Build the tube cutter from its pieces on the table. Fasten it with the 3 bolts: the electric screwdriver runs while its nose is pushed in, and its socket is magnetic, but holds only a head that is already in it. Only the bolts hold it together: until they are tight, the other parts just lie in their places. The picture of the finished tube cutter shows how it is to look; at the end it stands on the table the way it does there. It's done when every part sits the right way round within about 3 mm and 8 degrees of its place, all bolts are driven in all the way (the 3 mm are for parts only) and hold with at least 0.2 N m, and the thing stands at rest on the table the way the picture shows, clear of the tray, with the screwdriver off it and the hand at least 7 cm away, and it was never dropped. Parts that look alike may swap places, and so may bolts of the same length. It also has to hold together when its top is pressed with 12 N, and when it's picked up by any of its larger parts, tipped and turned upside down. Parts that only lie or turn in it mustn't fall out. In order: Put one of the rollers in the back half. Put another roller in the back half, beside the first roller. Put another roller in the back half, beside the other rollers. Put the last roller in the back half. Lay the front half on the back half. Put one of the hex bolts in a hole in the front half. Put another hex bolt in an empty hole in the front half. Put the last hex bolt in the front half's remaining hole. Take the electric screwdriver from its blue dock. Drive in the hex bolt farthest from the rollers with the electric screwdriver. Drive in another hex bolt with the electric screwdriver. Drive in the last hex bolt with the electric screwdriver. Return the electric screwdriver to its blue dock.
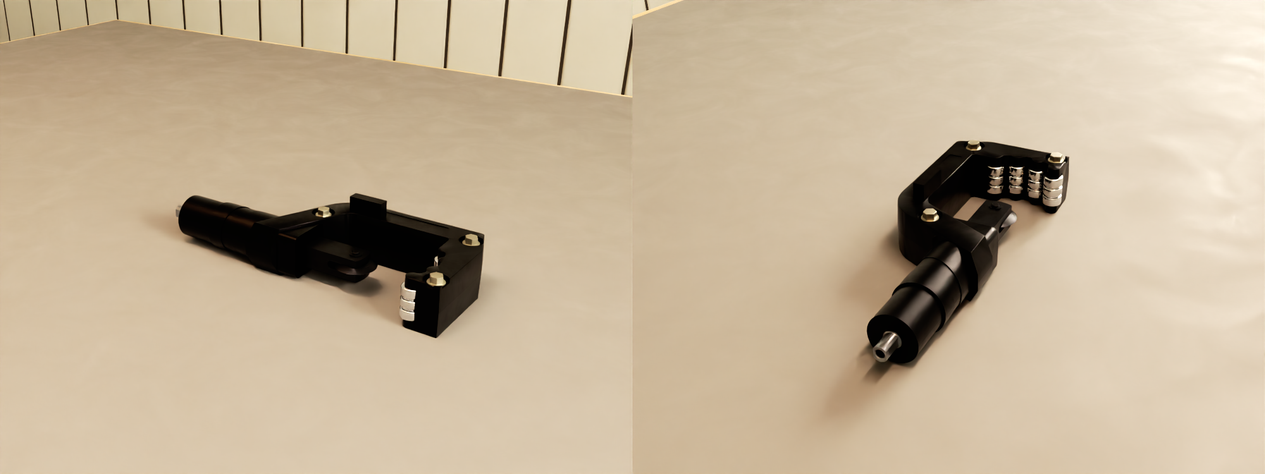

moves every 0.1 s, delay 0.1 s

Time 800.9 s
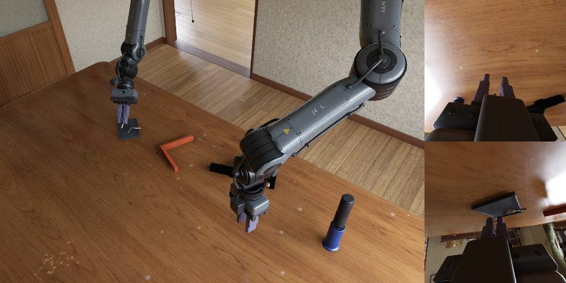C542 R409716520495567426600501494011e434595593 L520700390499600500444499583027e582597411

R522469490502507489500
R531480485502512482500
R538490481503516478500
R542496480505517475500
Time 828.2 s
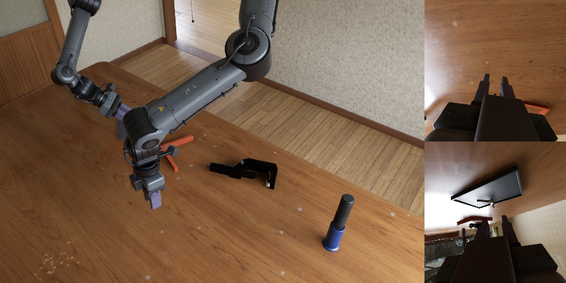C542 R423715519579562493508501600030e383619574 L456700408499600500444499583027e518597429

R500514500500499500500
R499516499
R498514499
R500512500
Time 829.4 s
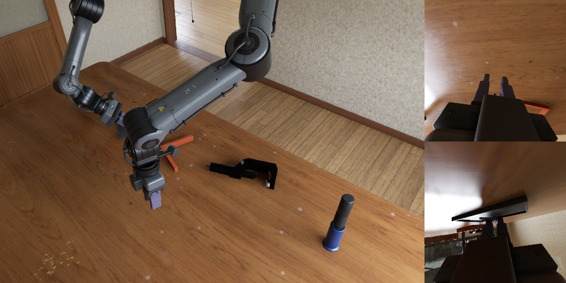C542 R423723519579561494508501600011e388621563 L456700408499600500444499583027e518597429

hold
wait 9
R500496500
R500488501
R501478502e486494528
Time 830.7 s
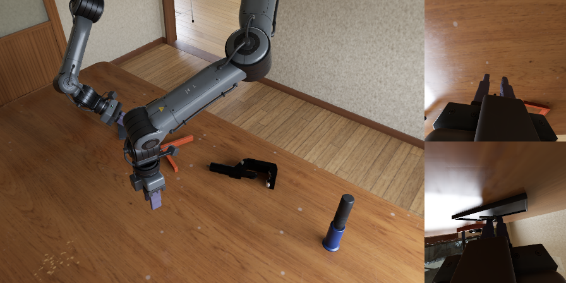C542 R423721519579562494507501600011e386621567 L456700408499600500444499583027e518597429

R503468504
R507465509
R513467517
R520476524
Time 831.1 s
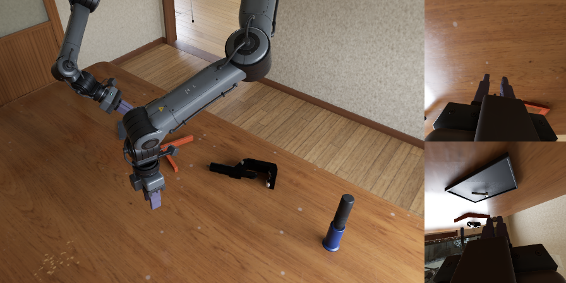C542 R426707523578562494507501600011e381617584 L456700408499600500444499583027e518597429

R525487529
R525494528
R521498524
R514500518
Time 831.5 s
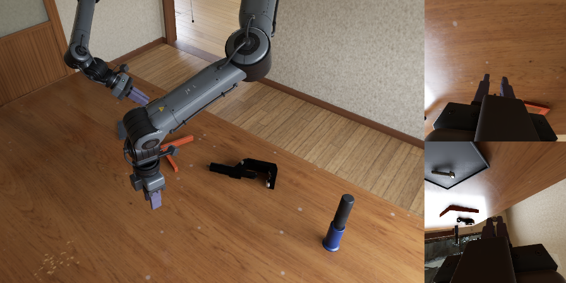C542 R436703535579562494508501600011e382615598 L456700408499600500444499583027e518597429

R510500512
R505500507
R502500503
hold
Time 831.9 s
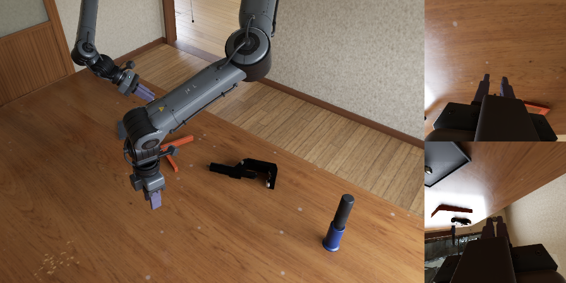C542 R439703539579561493508501600011e383615601 L456700408499600500444499583027e518597429

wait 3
B499503500
B496510500
B492519500
B489529500
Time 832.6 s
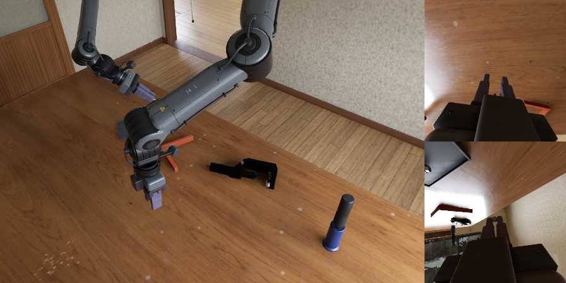C542 R441703538579561493508501600011e387615600 L459700407498600500444499583027e523597428

B486538500
B483545500
B480551500
B478556500
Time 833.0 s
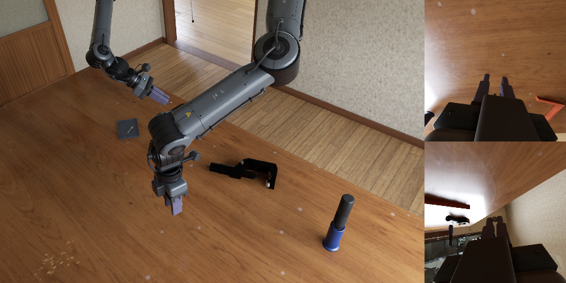C542 R459703532579561493508501600011e406615594 L477700401499600500444499583027e542597421

B477560500
B476562500
B476562500
B476560500
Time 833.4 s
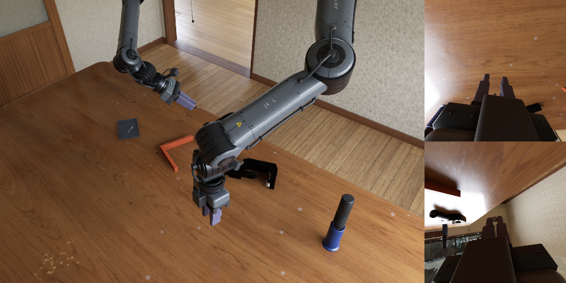C542 R487703524579561493508501600011e434615585 L504700393499600500444500583027e570597413

B477558500
B479554500
B481548500
B484542500
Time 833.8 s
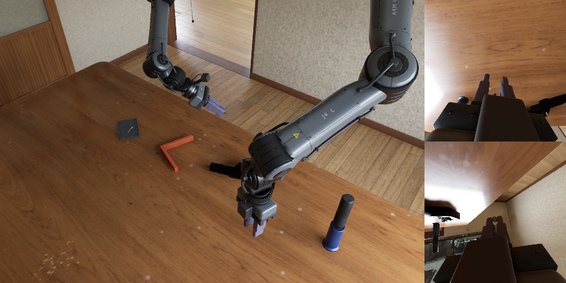C542 R513703516579561493508501600011e459615577 L530700384499600500444500583027e595597405

B487534500
B490525500
B494516500
B497507500
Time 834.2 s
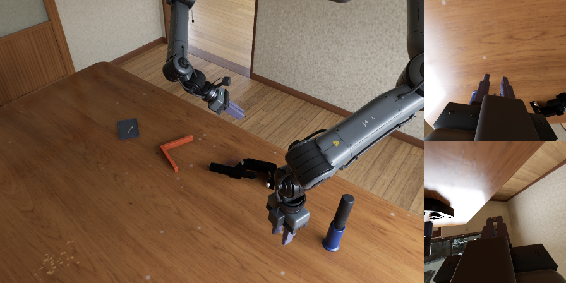C542 R527703511579561494508501600011e471615573 L545700380499600500444499583027e607597401

hold
hold
hold
hold
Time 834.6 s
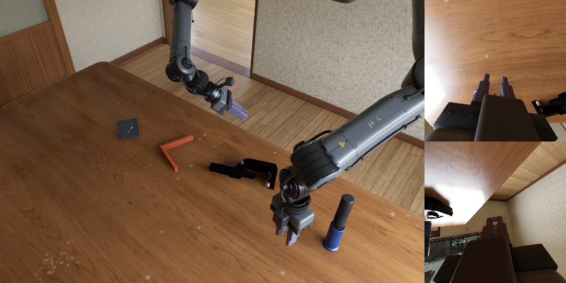C542 R527703511579561493508501600011e471615573 L545700380498600500444499583027e607597401

hold
hold
hold
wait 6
R501500496496498501500
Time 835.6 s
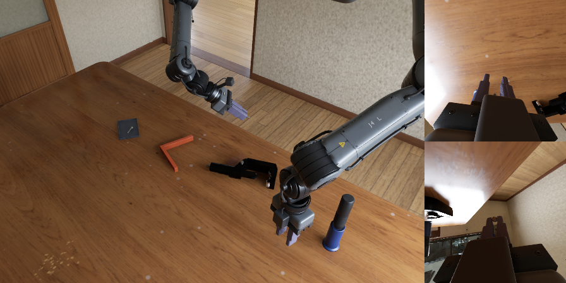C542 R528703511579561494508501600011e472615573 L545700380499600500444499583027e607597401

R503500490491494503500
R505500482484490505500
R507500475477486507500
R509500472473483509500
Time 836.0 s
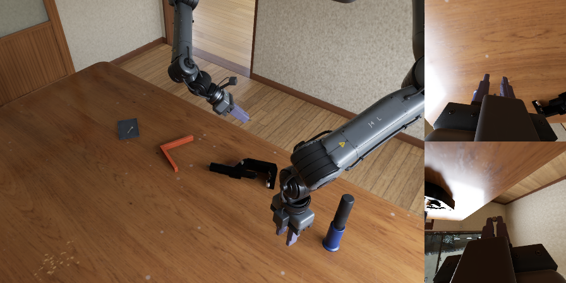C542 R530703504575565490492524597011e472616571 L545700380499600500444499583027e607597401

R509500471472483510500
R509500471471483509500
R509500470472482509500
R509500470473481511500
